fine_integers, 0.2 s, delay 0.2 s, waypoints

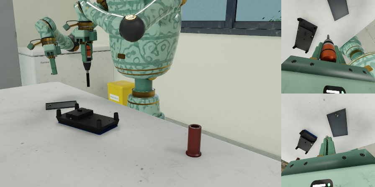R 444 -118 171, -1 25 -97, -45 -87 -22, 3. L 352 21 242, 0 0 -100, -87 -49 0, 36. Base. Camera 968 1070 395, -64 -72 -25, -75 66 0
44436,-11792,17138,-28182,6633,996,260,35222,2127,24150,-27155,15786,94,3618,0,0,0

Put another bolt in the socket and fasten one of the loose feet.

42139,-9842,16442,-22950,15334,3565,17,35238,2118,24248,-27220,15676,123,2667,1,11,-1
